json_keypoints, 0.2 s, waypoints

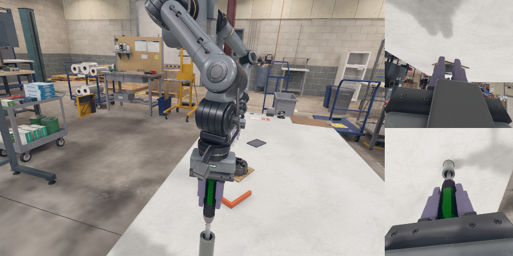R 395 -687 220, 0 1 -100, -96 -28 0, 28. L 258 125 64, 9 -68 -72, 99 14 0, 18. Base. Camera 525 -1080 549, -40 85 -34, 90 43 4
{"right": {"points": [395.2, -688.3, 340.5, 418.5, -680.3, 220.5, 372.0, -693.8, 220.4]}, "left": {"points": [247.0, 207.0, 150.3, 277.1, 127.5, 63.5, 239.7, 122.3, 63.5]}, "base": [0.0, 0.0, 0.000]}

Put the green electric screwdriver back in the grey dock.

{"right": {"points": [396.4, -688.0, 316.5, 406.4, -684.3, 196.5, 386.9, -690.0, 196.4]}, "left": {"points": [247.2, 207.0, 150.3, 277.2, 127.4, 63.6, 239.8, 122.3, 63.6]}, "base": [0.0, 0.1, 0.000]}
